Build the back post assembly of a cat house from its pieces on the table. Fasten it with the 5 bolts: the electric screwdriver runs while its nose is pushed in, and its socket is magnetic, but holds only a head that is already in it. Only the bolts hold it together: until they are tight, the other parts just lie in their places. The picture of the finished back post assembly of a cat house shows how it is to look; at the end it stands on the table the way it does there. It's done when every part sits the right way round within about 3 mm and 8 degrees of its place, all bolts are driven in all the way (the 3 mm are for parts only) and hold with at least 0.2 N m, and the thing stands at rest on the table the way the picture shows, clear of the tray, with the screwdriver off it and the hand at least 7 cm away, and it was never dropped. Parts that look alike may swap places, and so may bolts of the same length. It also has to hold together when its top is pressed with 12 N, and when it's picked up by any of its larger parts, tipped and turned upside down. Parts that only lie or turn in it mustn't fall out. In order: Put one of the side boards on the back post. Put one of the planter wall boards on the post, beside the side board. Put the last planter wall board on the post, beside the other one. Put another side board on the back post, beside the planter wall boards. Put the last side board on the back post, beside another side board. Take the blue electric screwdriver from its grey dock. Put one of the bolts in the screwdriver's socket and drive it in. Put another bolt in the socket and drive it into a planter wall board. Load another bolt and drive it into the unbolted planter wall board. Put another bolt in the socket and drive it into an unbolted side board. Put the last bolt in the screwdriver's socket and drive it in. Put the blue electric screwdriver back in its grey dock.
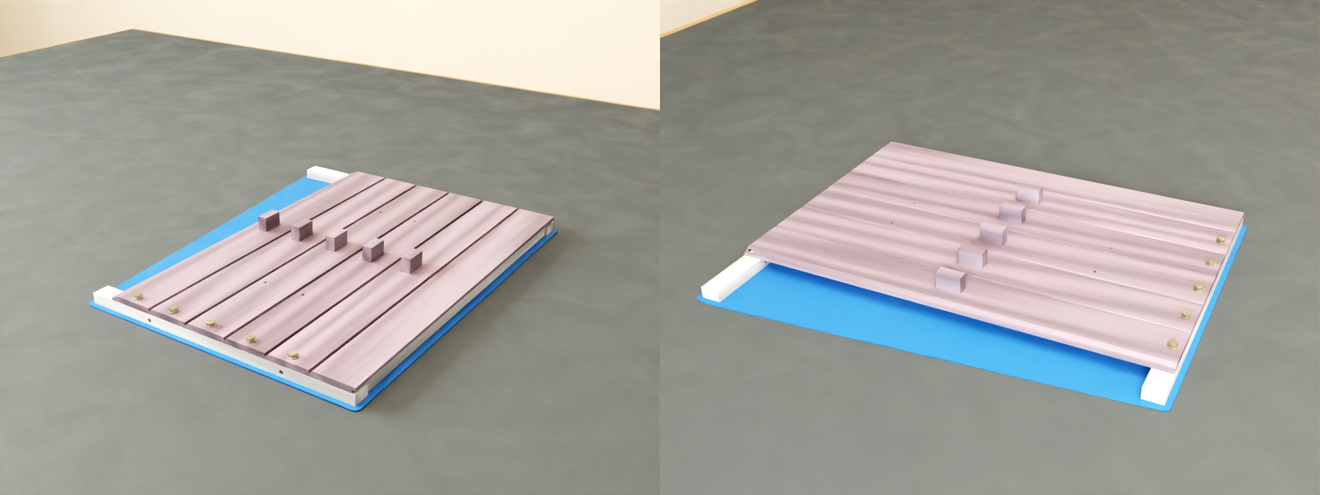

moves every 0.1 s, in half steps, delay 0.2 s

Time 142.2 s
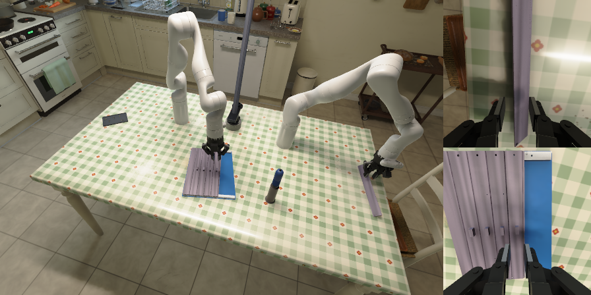C545 R502705442511599496599488490023e458574497 L699729433499600501402499518034e646592437

R476448502494514460500 L500510500
R480452501495512462500
R482460500498510467500e426494525 L500496500
R485466499500508473505e421502513 L500488502
R490474500499506478500e419508508 L500482502
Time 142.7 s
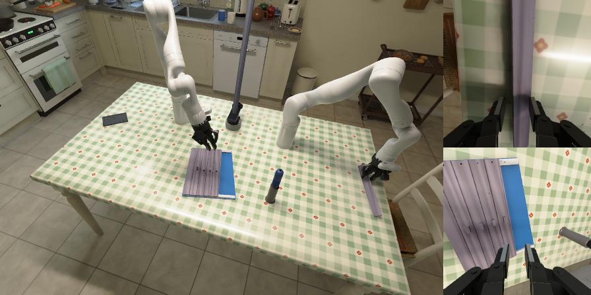C545 R496690443542590486587456480022e436568508 L699732433499600501402499517034e647593437

R494482501500504484500e435510504
R496488501500502490500
R499496502500500494497 L499506502
hold
hold
